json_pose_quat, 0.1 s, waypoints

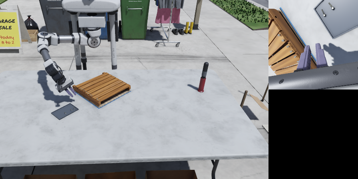R 690 -109 832, -8 46 -88, 30 -83 -46, 13. Base. Camera 2018 202 1727, -84 6 -54, 6 100 2
{"arm": {"position": [0.690, -0.109, 0.832], "rotation": [0.242, -0.958, -0.156, 0.004], "gripper": 0.013}, "base": [0.000, 0.000, 0.000]}

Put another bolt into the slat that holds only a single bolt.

{"arm": {"position": [0.704, -0.115, 0.832], "rotation": [0.234, -0.972, 0.020, 0.013]}, "base": [0.000, -0.001, 0.000]}
